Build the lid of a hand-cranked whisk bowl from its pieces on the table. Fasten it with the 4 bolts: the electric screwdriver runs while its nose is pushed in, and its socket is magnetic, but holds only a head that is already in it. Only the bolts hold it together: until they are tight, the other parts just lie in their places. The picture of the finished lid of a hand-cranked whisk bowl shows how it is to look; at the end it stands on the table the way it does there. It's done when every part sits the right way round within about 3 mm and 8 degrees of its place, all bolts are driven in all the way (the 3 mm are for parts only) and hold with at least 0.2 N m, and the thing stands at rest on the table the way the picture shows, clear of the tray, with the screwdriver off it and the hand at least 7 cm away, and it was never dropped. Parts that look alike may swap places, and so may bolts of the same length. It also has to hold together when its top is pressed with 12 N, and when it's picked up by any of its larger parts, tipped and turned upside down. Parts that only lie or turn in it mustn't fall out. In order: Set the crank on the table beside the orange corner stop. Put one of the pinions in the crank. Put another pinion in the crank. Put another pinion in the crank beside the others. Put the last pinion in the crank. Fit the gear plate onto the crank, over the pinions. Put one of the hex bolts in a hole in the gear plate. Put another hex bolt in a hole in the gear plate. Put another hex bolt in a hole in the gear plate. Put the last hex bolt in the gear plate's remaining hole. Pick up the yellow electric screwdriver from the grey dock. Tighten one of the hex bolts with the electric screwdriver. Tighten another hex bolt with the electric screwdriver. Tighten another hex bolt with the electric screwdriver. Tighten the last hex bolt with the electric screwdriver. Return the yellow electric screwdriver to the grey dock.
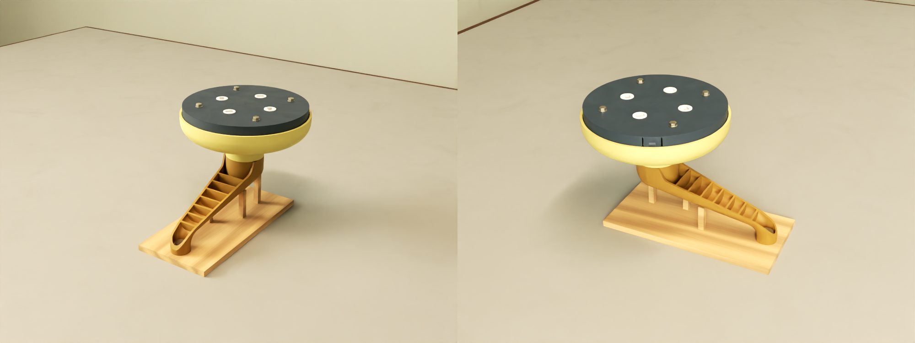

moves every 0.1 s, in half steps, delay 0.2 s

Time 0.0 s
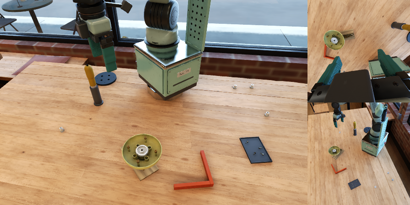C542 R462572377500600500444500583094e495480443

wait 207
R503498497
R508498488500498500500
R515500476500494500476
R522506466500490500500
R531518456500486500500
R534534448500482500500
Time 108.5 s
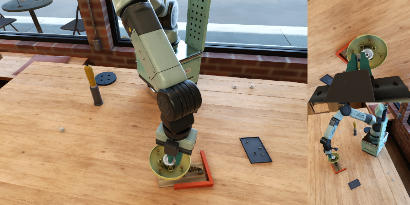C542 R511627328500600500408499540011e481523389

R499508498
hold
hold
hold
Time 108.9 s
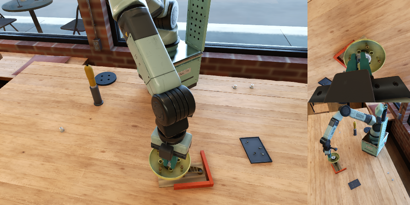C542 R508629327499600500409499541011e480525388

hold
Re575464501
hold
hold
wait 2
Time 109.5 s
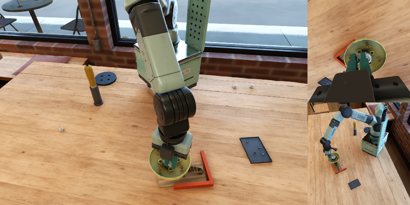C542 R509629327499600500408500540011e490520388

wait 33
R500502500
R501508497500498500500
R501512497
R499512498
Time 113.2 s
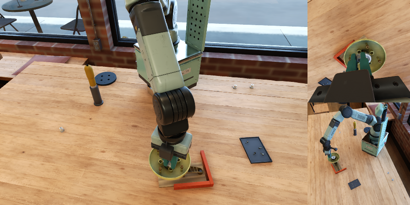C542 R508629327499600500409499541011e490520388

R500510500
R500512500
R500512500
R500510500
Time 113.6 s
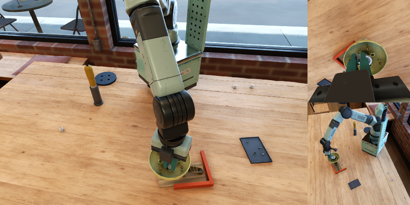C542 R508631327499600500408499540011e490522387

R500508500
R500508500
R500506500
hold
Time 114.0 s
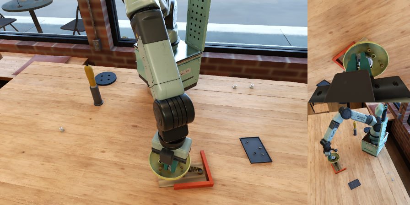C542 R508634327499600500408499540011e490523387

hold
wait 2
Re522492501
hold
hold
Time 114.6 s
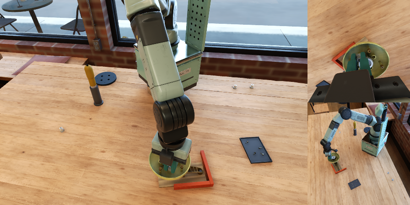C542 R508634327499600500408499540011e490523386

hold
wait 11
R501500502
R499500503
R500500504499500503500
